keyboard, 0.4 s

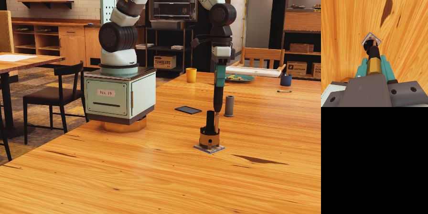R 204 248 1222, 0 100 0, 1 0 -100, 30. Camera 498, 0 27 96, 100 -1 0

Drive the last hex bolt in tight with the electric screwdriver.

> f2 x30
